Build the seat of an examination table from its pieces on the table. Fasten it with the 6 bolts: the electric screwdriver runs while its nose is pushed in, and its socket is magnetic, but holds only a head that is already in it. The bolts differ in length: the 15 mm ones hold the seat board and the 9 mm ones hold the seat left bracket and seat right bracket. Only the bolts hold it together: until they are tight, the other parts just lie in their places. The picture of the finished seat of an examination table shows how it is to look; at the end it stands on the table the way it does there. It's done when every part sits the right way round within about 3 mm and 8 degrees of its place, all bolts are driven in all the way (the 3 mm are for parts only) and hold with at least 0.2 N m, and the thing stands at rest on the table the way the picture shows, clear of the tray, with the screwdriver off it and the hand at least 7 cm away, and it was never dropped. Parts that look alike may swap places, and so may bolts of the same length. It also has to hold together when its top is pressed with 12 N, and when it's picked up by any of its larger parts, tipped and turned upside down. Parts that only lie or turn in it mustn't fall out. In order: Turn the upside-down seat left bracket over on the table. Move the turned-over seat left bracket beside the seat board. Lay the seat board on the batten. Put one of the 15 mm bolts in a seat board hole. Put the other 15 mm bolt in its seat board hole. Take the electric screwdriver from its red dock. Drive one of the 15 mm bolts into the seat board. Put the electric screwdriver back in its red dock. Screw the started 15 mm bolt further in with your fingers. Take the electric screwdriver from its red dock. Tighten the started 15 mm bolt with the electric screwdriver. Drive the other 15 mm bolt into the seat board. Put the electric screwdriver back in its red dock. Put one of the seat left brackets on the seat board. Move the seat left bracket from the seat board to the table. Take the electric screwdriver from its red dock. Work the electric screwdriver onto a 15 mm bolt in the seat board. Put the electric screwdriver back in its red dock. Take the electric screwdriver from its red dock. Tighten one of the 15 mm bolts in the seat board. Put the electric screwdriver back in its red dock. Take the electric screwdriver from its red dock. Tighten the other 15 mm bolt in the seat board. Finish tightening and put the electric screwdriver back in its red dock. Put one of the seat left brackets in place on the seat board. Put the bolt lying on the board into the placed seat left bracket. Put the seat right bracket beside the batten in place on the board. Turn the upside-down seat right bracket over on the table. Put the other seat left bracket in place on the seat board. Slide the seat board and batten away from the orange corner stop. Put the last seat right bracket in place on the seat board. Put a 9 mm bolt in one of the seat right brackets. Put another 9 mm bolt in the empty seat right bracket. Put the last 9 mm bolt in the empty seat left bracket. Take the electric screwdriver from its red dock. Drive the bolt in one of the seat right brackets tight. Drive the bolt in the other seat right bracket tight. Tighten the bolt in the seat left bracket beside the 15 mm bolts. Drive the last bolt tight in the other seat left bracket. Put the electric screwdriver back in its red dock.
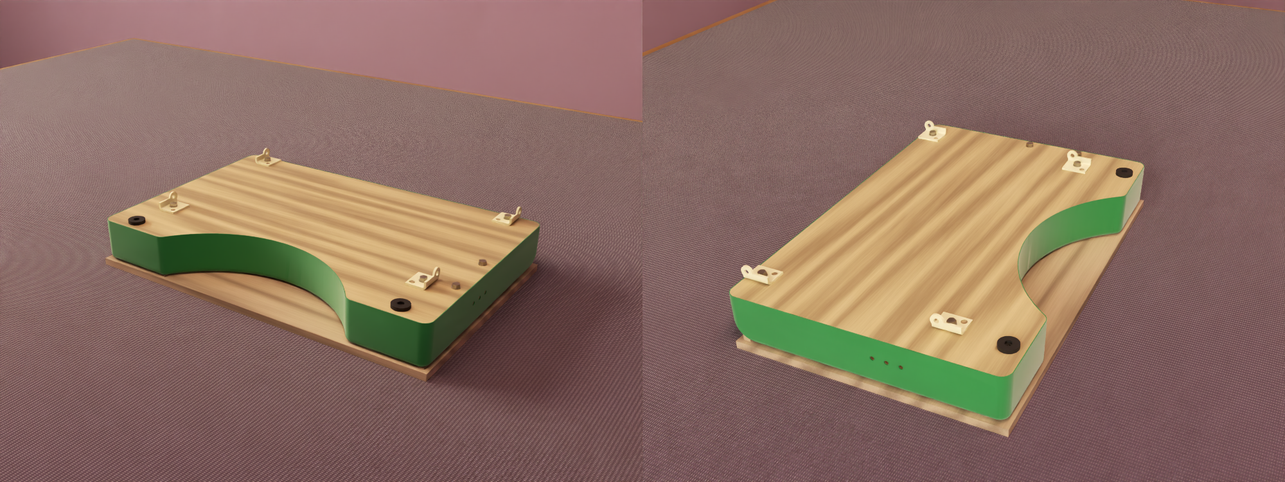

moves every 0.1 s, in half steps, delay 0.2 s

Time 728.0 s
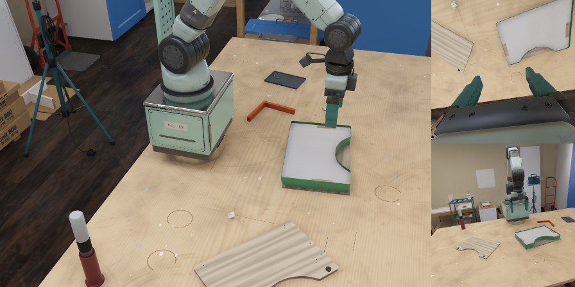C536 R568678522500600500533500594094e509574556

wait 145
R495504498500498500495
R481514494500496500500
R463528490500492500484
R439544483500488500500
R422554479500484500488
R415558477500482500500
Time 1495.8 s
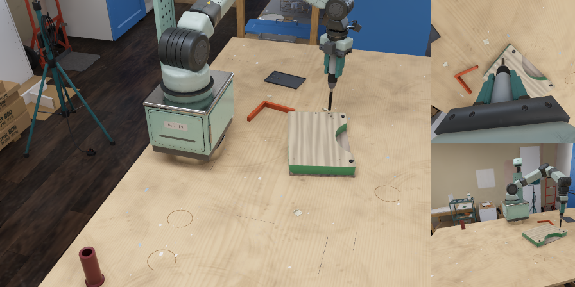C536 R587698616500600500570499429032e516614647

hold
hold
hold
hold
hold
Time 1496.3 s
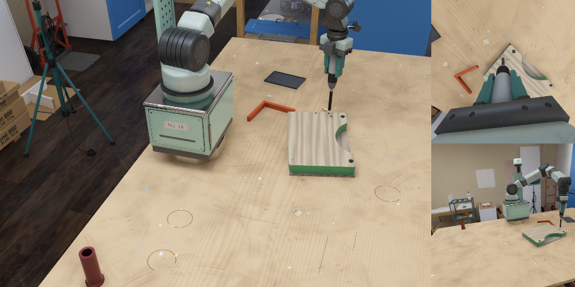C536 R587698616500600500570499429032e516614647

hold
hold
hold
hold
hold
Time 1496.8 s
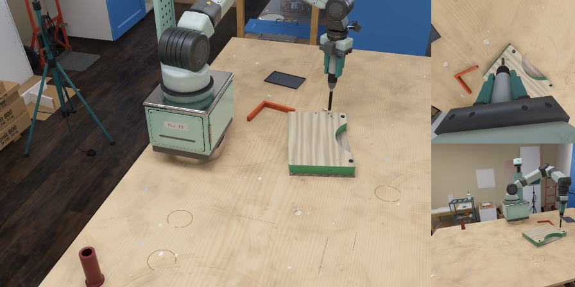C536 R587698616500600500570499429032e516614647

hold
hold
hold
hold
hold
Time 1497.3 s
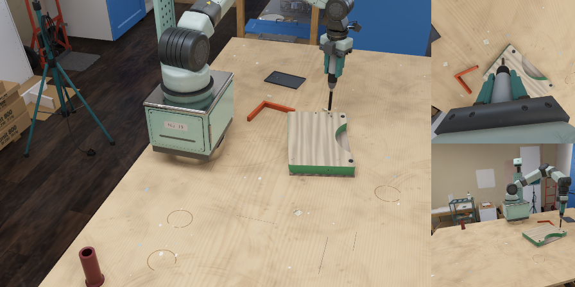C536 R587698616500600500570499429032e516614647

hold
hold
hold
hold
hold
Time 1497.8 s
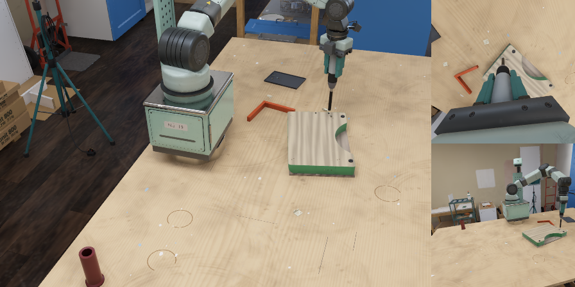C536 R587698616500600500570499429032e516614647

hold
hold
hold
hold
hold
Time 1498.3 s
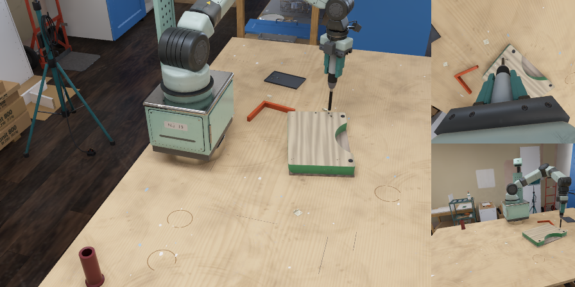C536 R587698616500600500570499429032e516614647

hold
hold
hold
hold
hold
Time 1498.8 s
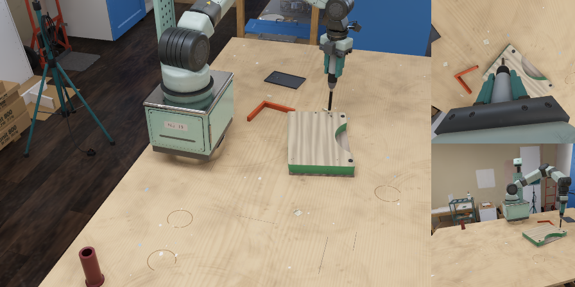C536 R587698616500600500570499429032e516614647

hold
hold
hold
hold
hold
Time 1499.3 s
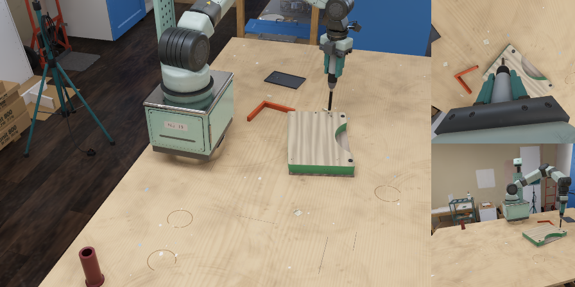C536 R587698616500600500570499429032e516614647

hold
hold
hold
hold
hold
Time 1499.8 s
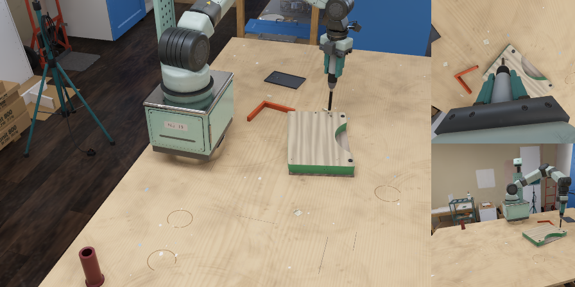C536 R587698616500600500570499429032e516614647

hold
R487498500500504500500
R472498499500508500500
R461498497500510500500
R458498494500510500500
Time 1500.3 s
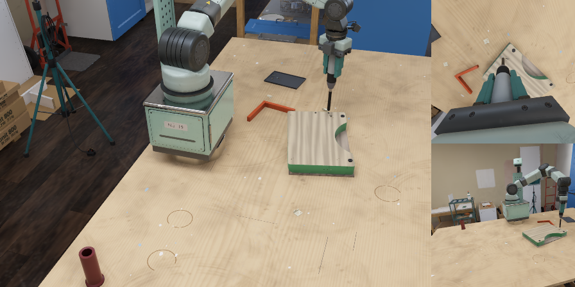C536 R585698616500600500568499427032e514613648

R456498494500510500500
R458498496500510500500
R459500498501510502500
R465502496501508502500
R478500497500506500500
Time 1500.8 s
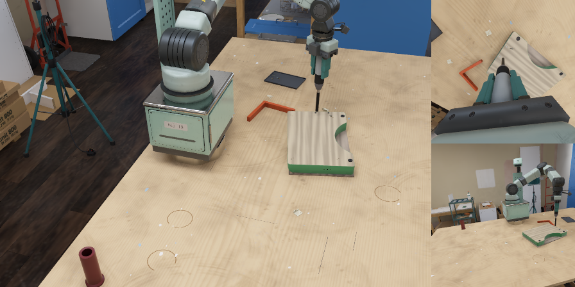C536 R574698615500600500562500421032e507609650

hold
hold
hold
hold
hold
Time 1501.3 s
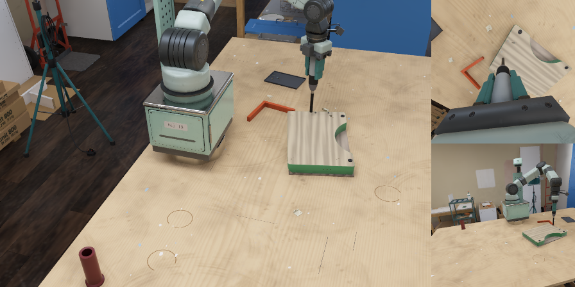C536 R571698615500600500559500420032e505608651

hold
hold
hold
hold
hold
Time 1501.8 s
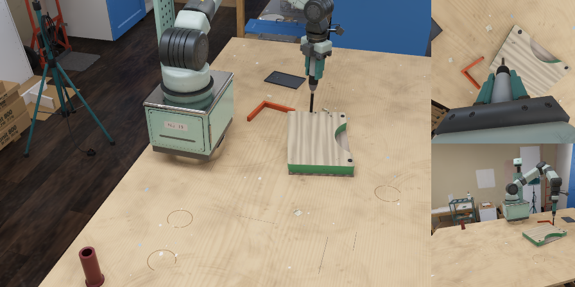C536 R571698615500600500559500420032e505608651

hold
hold
hold
hold
hold
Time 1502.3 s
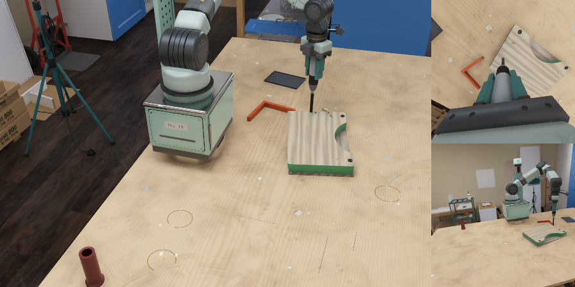C536 R571698615500600500559500420032e505608651

hold
hold
hold
hold
hold
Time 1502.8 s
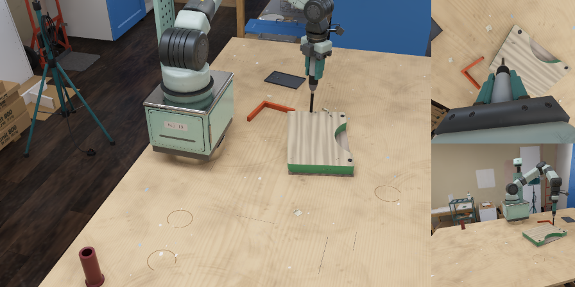C536 R571698615500600500559500420032e505608651

hold
hold
R499498503
R499498504
R499498504
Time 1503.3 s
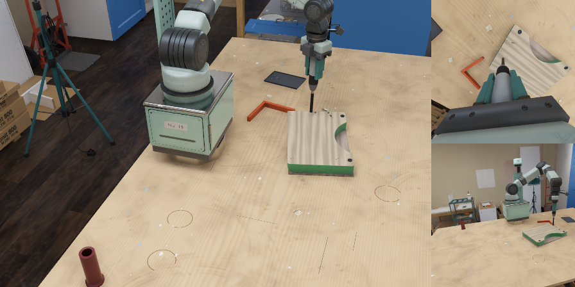C536 R571698615500600500559500420032e505608651

hold
hold
hold
hold
hold
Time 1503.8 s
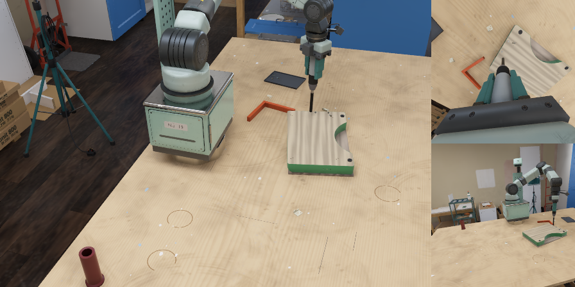C536 R571698615500600500559500420032e504608651

hold
hold
hold
hold
hold
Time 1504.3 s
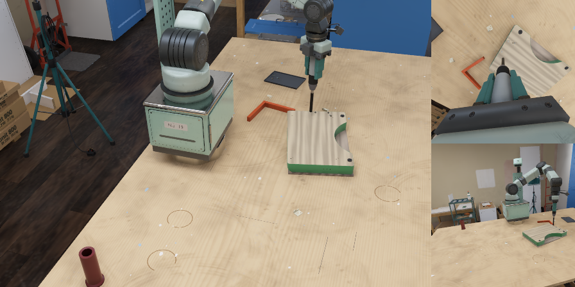C536 R571698615500600500559500420032e504608651

hold
hold
hold
hold
hold
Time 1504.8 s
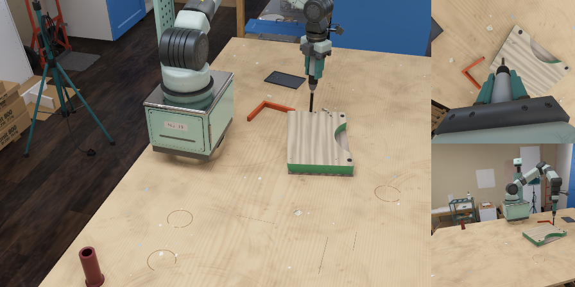C536 R571698615500600500559500420032e504608651

hold
hold
R503498501
R510498509
R515498514
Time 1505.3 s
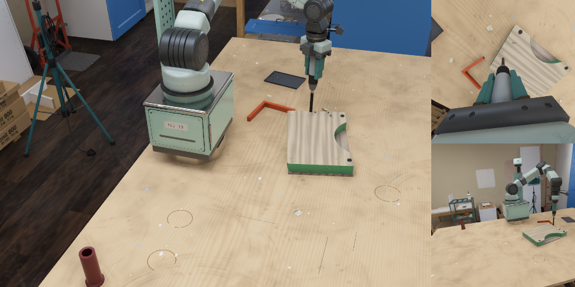C536 R571698616500600500559500420032e504608651

hold
R503498503
hold
hold
hold
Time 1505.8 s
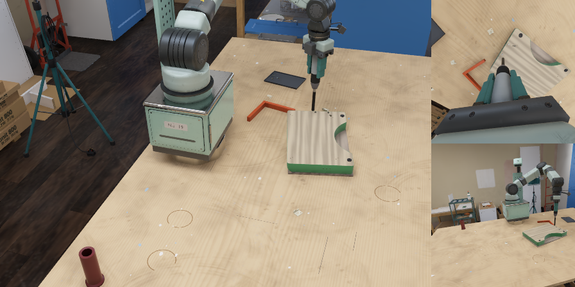C536 R573698617500600500559500420032e505609651

hold
hold
hold
hold
hold
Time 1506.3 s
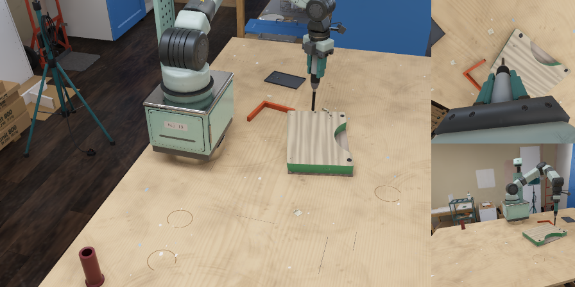C536 R573698617500600500559500420032e505609651

hold
hold
hold
hold
hold
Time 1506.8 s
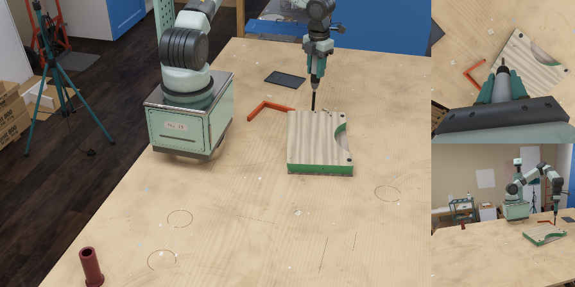C536 R573698617500600500559500420032e505609651

hold
hold
hold
hold
R501498502
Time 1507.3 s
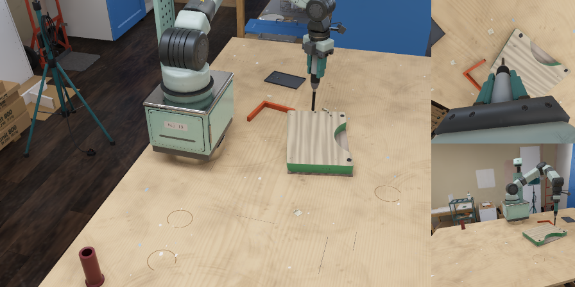C536 R573698617500600500559500420032e505609651

R499498504
Re496506506
hold
hold
hold
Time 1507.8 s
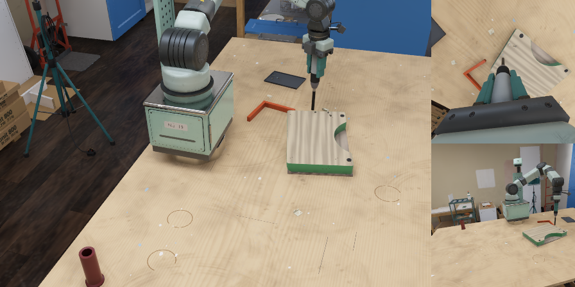C536 R573698618500600500560500420032e505610652

hold
hold
hold
hold
hold
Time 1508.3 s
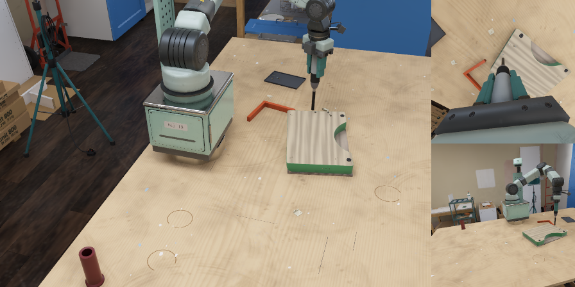C536 R573698618500600500559500420032e505610652

hold
hold
hold
hold
hold
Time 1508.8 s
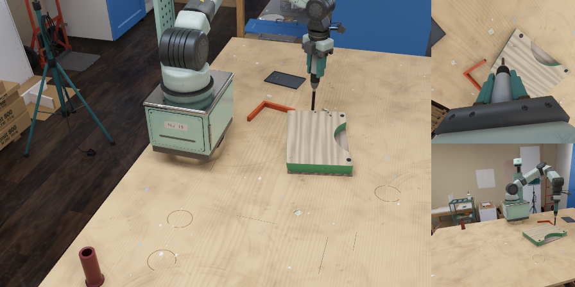C536 R573698618500600500559500420032e505610652

hold
hold
hold
hold
hold
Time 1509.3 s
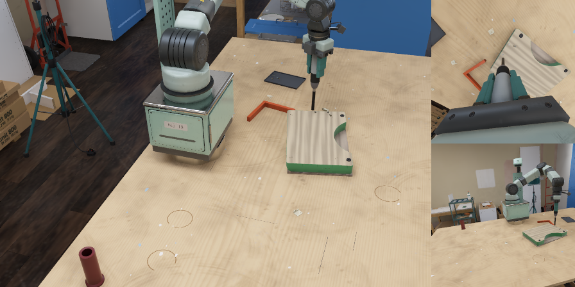C536 R573698618500600500559500420032e505610652

hold
hold
hold
R501498502
hold
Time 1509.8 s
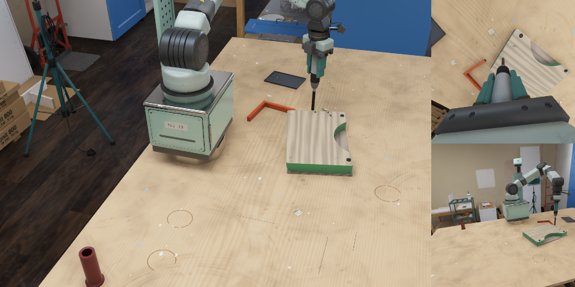C536 R573698618500600500559500420032e505610652

R499498503
hold
hold
hold
hold
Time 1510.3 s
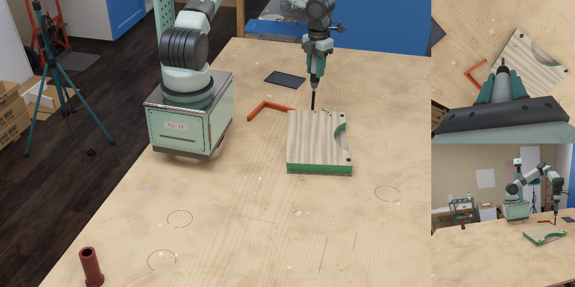C536 R573698618500600500559500420032e504610652

hold
hold
hold
hold
hold
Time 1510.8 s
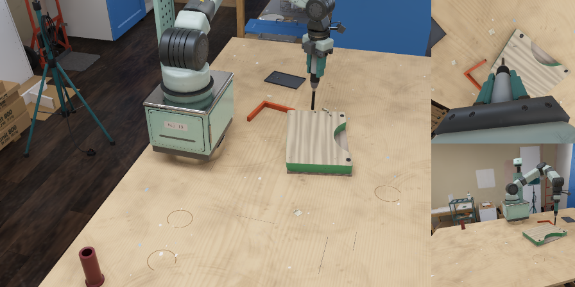C536 R573698618500600500559500420032e504610652

hold
hold
hold
hold
hold
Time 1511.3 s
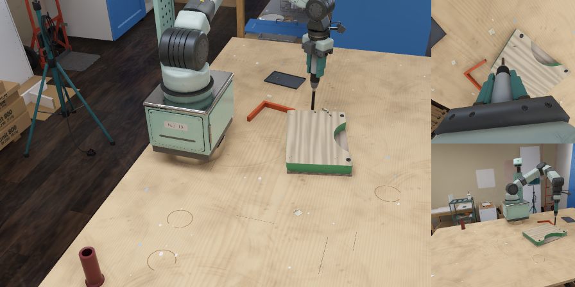C536 R573698618500600500559500420032e504610652

hold
hold
hold
R503498501
R503500503
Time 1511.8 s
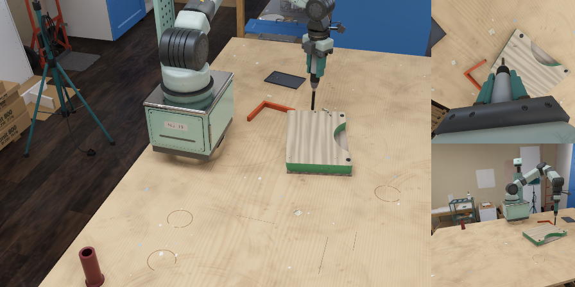C536 R573698618500600500559500420032e504610652

R506504504
R508506506
R509504507
R509502507
R506504506
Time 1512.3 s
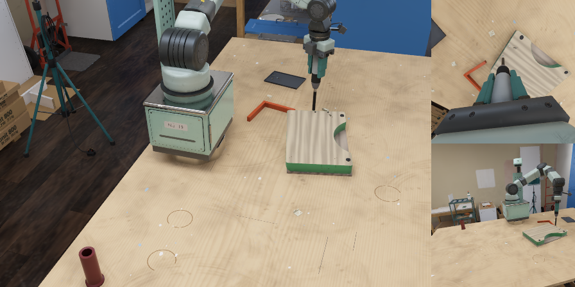C536 R574699620500600500559500420032e506611652

R506504504
R503504503
R502502499
R502502499
hold
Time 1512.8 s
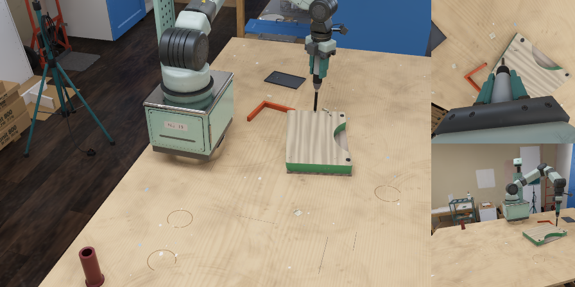C536 R576701621500600500559500420032e506612652

R500500500
R497502499
hold
R500502500
R500504500
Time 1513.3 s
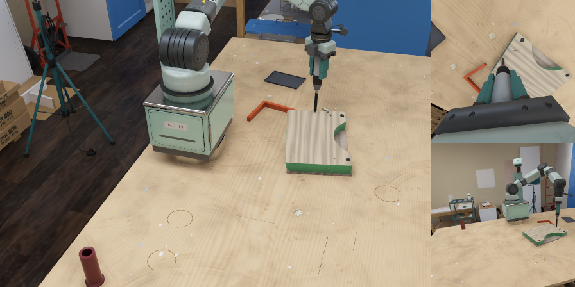C536 R576701620500600500559500420032e507612652

R500506500
R498508501
R500498500
hold
hold
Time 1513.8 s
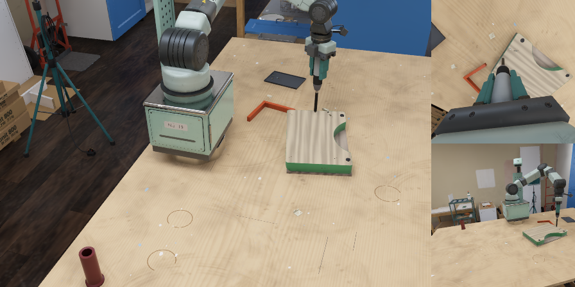C536 R576701620501600500559499420031e506612652

hold
hold
hold
hold
hold
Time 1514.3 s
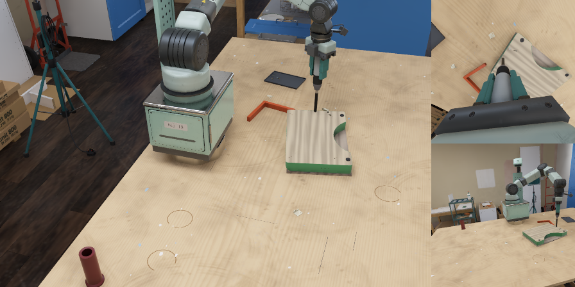C536 R576701620501600500560499420031e507612652

hold
hold
R498500501
R498504501
R500504500
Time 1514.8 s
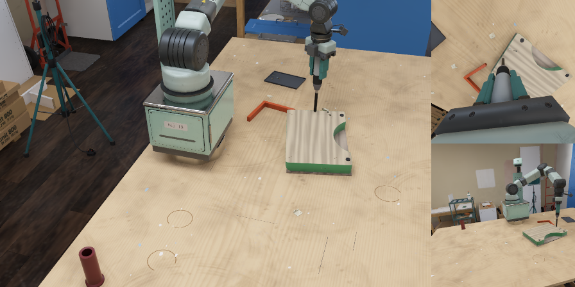C536 R576701620501600500559500420032e507612652

R500506500
R500504500
hold
hold
hold
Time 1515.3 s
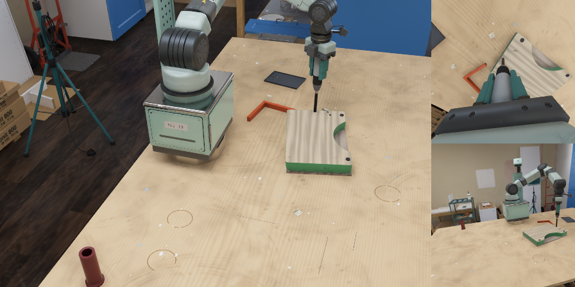C536 R576702620501600500559500419031e507612652

hold
hold
hold
hold
hold
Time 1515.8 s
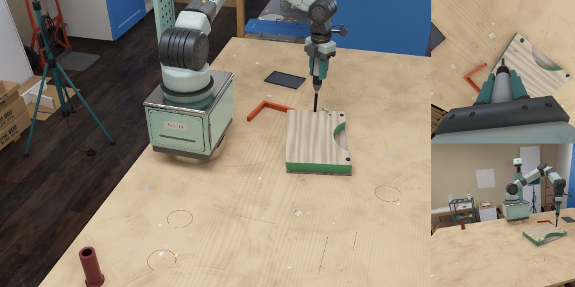C536 R576702621501600500559500420032e507612652

hold
hold
hold
R500504500
R500502500
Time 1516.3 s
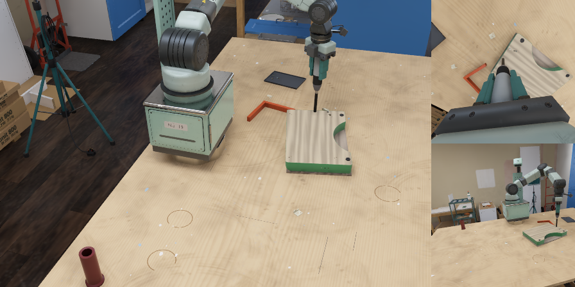C536 R576702620501600500559500420032e507612652

hold
hold
hold
hold
hold
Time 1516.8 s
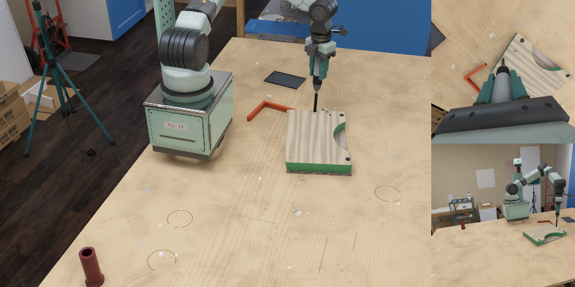C536 R576702621501600500559500420032e507612652

hold
hold
hold
hold
hold
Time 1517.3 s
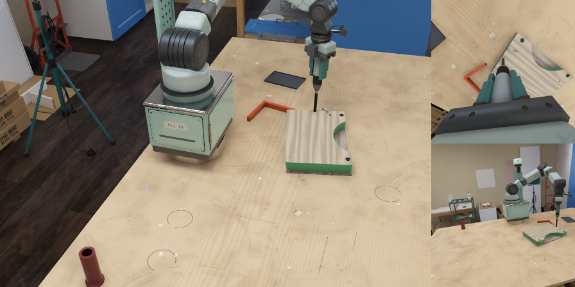C536 R576702620500600501559500419032e507612652

hold
hold
hold
hold
hold
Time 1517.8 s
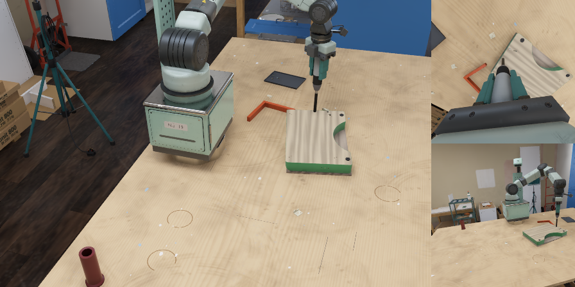C536 R576702621500600500559500420031e507612652

hold
hold
hold
hold
hold
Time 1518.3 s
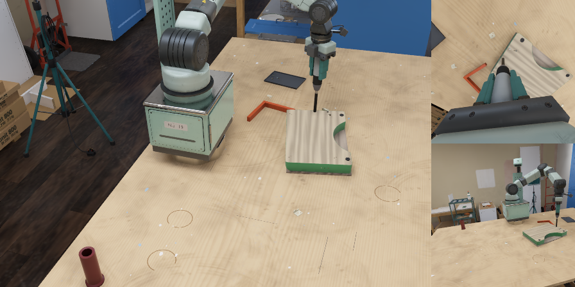C536 R576702620500600500560500420032e507612652

hold
hold
hold
hold
hold
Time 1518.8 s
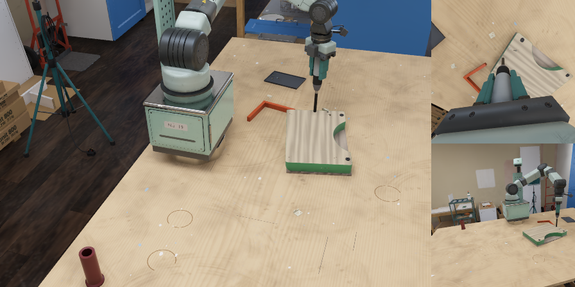C536 R575702620500600500559500420032e507613652

hold
hold
hold
hold
hold
